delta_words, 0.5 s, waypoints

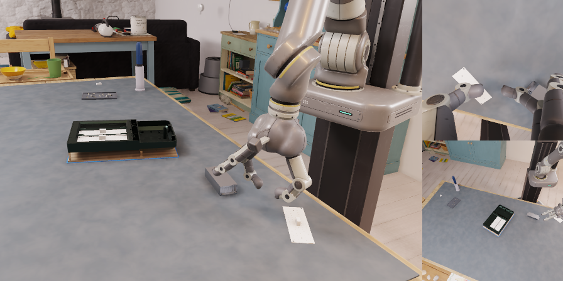R 141 407 738, -5 100 4, -75 -7 65, 32, tips 0 -29 158, 30 119 162, 0 27 161, -30 123 159. Base. Camera 490, 2 37 93, 100 -5 0

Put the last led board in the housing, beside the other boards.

R right 46 down 7 away 2 cw 31 open 1t500500500i500506494m500499500r500502499 B500500500
